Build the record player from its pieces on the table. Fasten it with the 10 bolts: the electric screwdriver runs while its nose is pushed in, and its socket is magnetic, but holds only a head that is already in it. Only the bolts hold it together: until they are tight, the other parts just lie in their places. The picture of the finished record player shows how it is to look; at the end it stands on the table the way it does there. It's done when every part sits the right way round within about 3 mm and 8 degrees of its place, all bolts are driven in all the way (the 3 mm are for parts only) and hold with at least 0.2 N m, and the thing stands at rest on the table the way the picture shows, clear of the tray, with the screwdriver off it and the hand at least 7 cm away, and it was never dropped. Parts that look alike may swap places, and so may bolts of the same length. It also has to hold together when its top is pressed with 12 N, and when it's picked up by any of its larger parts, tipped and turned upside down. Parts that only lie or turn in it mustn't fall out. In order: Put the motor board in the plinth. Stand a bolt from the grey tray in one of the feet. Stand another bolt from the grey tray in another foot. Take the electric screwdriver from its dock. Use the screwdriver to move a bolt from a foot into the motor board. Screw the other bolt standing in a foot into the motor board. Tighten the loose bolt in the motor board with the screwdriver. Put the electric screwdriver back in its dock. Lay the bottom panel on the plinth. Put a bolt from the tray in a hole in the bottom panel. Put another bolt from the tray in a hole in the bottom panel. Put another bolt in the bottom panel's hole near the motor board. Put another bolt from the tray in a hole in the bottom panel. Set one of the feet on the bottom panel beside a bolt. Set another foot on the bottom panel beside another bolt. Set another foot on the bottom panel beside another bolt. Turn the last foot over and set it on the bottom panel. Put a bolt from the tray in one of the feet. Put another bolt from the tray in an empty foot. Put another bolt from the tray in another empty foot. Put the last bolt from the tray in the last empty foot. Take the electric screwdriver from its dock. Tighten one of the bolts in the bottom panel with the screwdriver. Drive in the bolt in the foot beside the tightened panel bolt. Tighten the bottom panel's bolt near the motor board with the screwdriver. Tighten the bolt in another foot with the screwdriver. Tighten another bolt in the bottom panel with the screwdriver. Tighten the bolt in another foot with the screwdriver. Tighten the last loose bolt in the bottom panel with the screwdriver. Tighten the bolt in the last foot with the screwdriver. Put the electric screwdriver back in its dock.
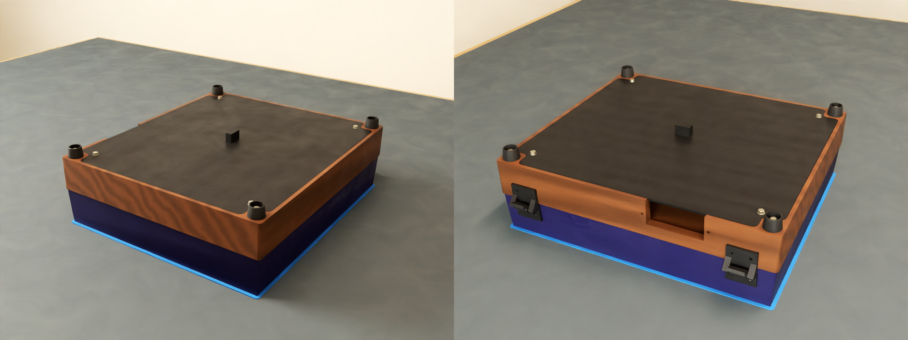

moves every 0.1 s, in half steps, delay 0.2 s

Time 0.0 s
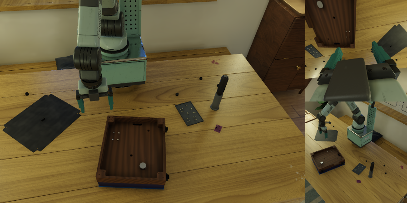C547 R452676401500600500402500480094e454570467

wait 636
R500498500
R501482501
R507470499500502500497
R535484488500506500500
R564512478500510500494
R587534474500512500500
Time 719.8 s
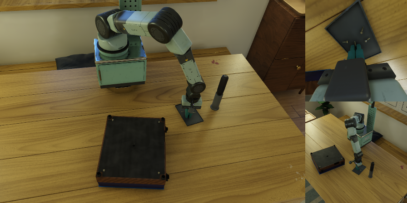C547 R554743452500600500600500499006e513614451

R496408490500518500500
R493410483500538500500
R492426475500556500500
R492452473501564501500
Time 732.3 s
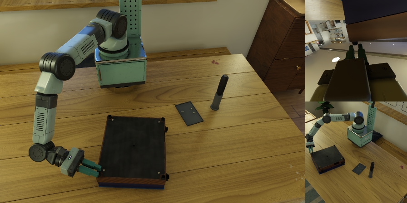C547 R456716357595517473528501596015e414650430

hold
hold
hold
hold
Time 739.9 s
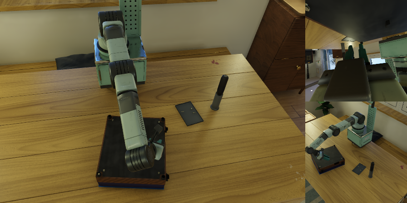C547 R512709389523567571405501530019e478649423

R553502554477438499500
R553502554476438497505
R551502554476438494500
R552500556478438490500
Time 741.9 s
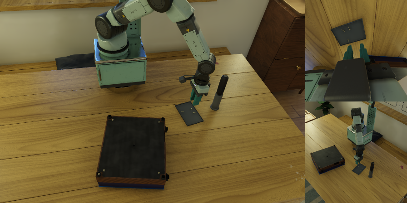C547 R558715451496600498530500404024e511593467

R502556509
R503558503500496500500
R501560501
R499556501
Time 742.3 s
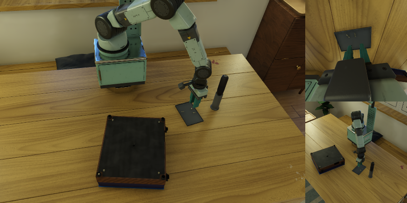C547 R559726455500600500541500409024e516600465

R499544499
R497534500
R500518500
hold
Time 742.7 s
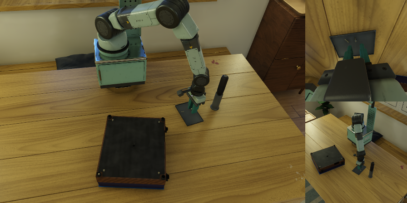C547 R559738455499600500541500409024e521608464

hold
hold
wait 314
R500502500501500499486
R499506501
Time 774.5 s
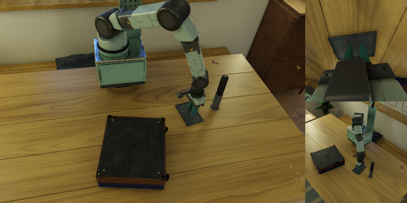C547 R559740455500600500541500409024e522609464

R499510501500502500500
R500510500
R501510499
R501508499
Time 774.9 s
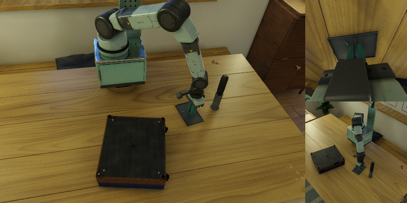C547 R559741456500600500541500409010e522610464

R500508500
R500506500
R500506500
R500506500
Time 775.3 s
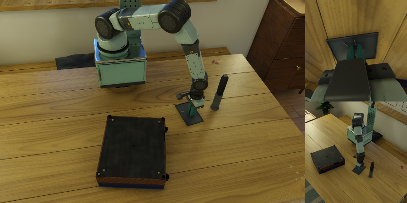C547 R559743455500600500541500409010e523612463

hold
R500504500
R500504500
R500504500
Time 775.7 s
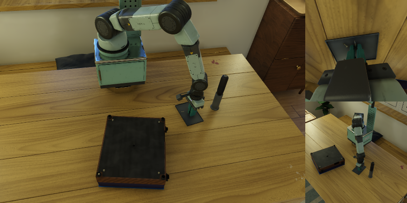C547 R559744455500600500541500409010e523612463

R500500500
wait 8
R500500500500500500490
hold
hold
hold
hold
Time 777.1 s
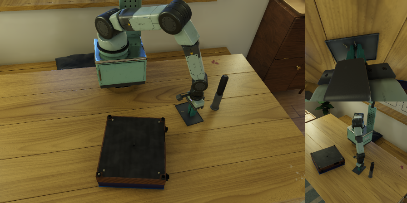C547 R559744455500600500541500409007e523613463

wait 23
R499494499
R499478499
R499462487497498505500
R497456457491494516500
R492460424487490528500
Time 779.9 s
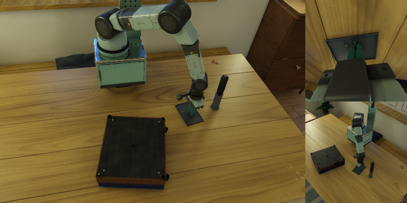C547 R559742455500600500541500409006e522611463

R486464403482490534500
R482468393481490539500
R480470393478488538500
R475470391478488538500
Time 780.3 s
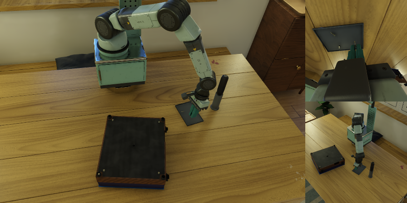C547 R557734442484598492546500411006e522610464

R470468393477488537500
R467468393475488535500
R465468392477488534500
R461468390477488534500
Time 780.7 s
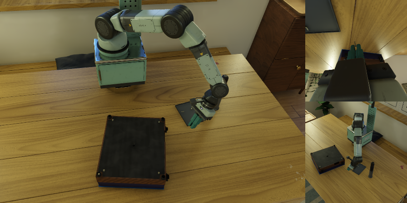C547 R552727420459588476553501415006e526618464

R457468391475488533500
R454468397474488531500
R451468399474488531500
R448468402474488531500
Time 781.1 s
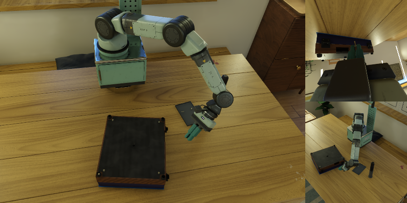C547 R544721398443571459559501419006e528628462

R446466403473490530500
R443468406474490528500
R436468407474490528500
R437472414476488527500
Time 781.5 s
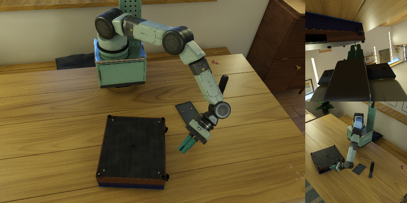C547 R534714378434549443565500424006e528636459

R442476426477490523500
R450486437481492517500
R466506458487494512500
R479524476493496507500
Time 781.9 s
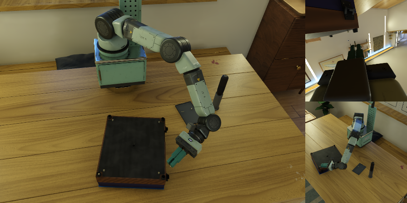C547 R521708360431525432570500429006e526644455

R492530491
R497526497
R500516500500500500500
R500506500
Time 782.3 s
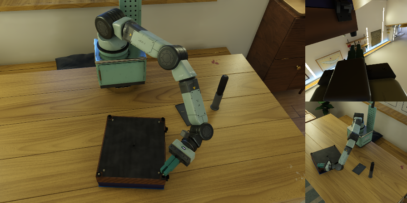C547 R516711354432517429572500431006e524652452

hold
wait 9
R500502500
R500504500
R501506501
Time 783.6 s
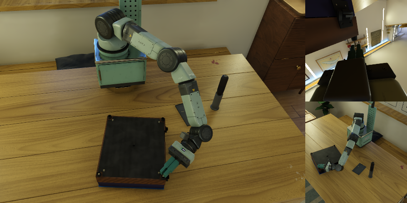C547 R516713354432517429572500431006e524654452

R501506501
R501504501
R500502500
hold
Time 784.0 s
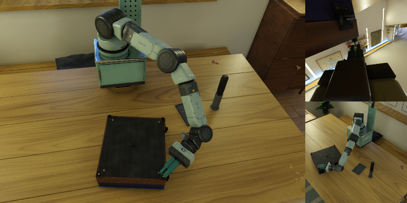C547 R516714354432517429572500431006e524655452

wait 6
R501502501
R501502501500502497500
hold
hold
hold
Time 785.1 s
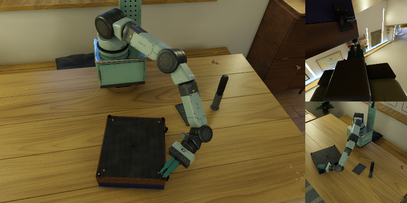C547 R516715354431517429572500430006e524655452

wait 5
R500502500
R500504500
R500506500
hold
R500504500
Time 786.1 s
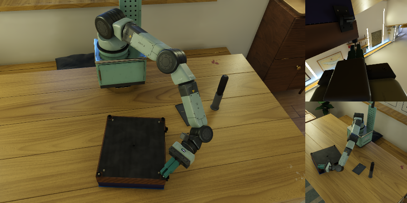C547 R516715354431517429572499430006e524655452

hold
R500504500
R500504500
R500504500
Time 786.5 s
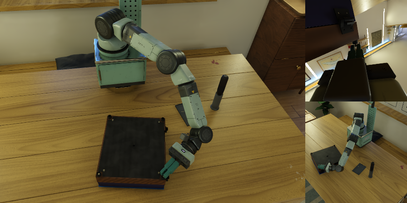C547 R516716354431517430571499430006e524656452

R500504500
hold
hold
hold
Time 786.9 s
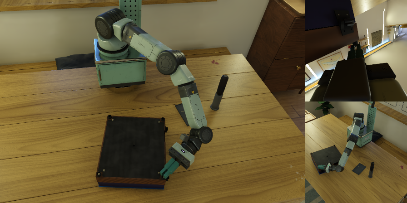C547 R516716354431517429572499430006e523657452

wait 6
R500500503
hold
hold
hold
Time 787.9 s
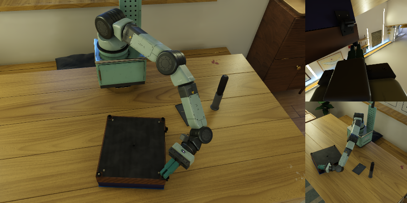C547 R516717354431517429572499430006e524657452

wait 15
R500500500500500500514
R500500500500500500509
hold
hold
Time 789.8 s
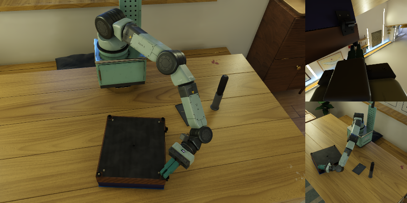C547 R516717354431517429572499430006e524657452

hold
hold
hold
hold
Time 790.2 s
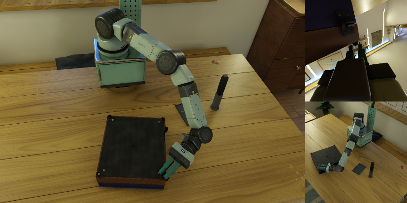C547 R516717354431518429572499430015e524657452

hold
hold
hold
hold
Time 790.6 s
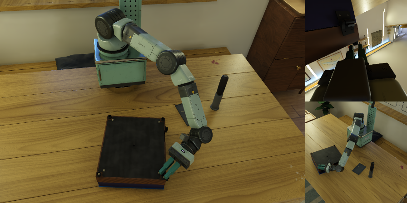C547 R516717354431517429572499430015e524657452

hold
hold
hold
hold
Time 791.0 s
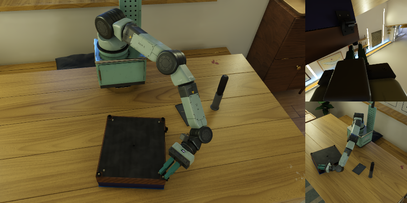C547 R516717354431517429572499430015e524657452

hold
hold
hold
hold
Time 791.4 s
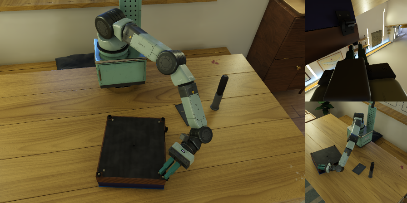C547 R516717354431517429572499430015e524657452

hold
hold
hold
hold
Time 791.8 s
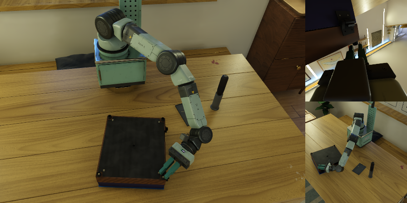C547 R516717354431517429572499430015e524657452

hold
hold
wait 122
R500488500
R501470501501500499506
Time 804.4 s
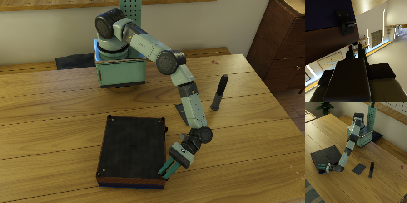C547 R516717354431517429572499430015e524657452

R516462515510496491500
R536470540525492477500
R551486564539488466500
R560498580548484460500
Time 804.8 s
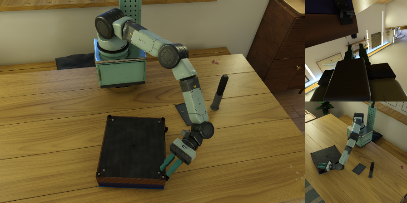C547 R518711356433524429573499431021e525650453

R563510589550478463500
R564514593550470466503
R561516596547460472500
R555516595542452478500
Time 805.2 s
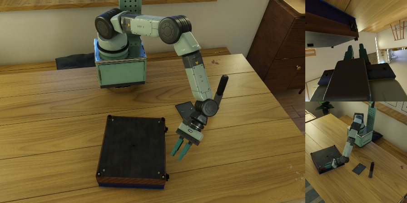C547 R530711373454560435581500442024e524622458

R550520592535448485500
R547520589533442489500
R542522586527440495500
R537520584524436497500
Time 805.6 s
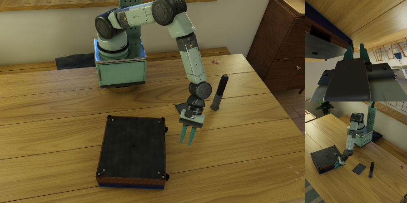C547 R542715392485582445596500473024e517604462

R533522586523436501500
R526522581522436504500
R522524582521436506500
R518522583519436507500
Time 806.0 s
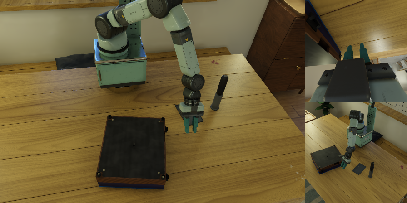C547 R549719410507590458598500518024e512597463

R516522585519436510500
R511518581518438511500
R509518583518438514500
R508518584515436516500
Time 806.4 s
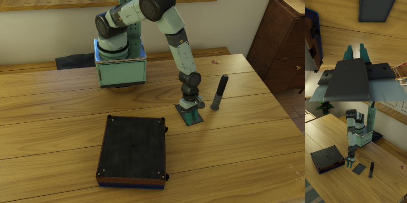C547 R553723427517596477580500559024e505597457

R502520584513436518500
R495520582512434519500
R493522576509438519500
R492522569506440519500
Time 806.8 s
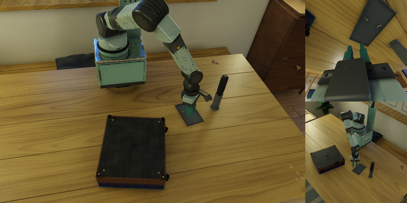C547 R554727444513599493546500589024e500602448

R490530555503452516500
R491542538502466511500
R494546521502482506500
R499540508
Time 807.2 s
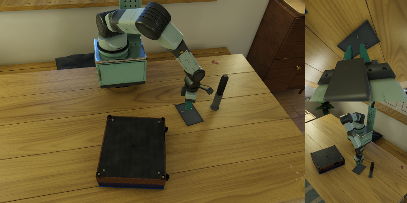C547 R553732457502600499509500600024e502608445

R501528501500498500500
hold
hold
hold
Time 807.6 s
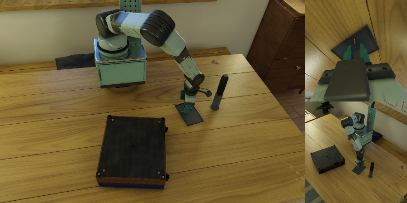C547 R552740459500600500504500600024e506615445

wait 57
R500502500500500500486
R499506501
R499510501500502500500
R499512499
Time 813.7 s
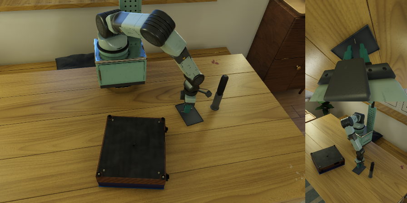C547 R552740459500600500504500600024e507615445

R499510499
R499508499
R499508499
R499508499
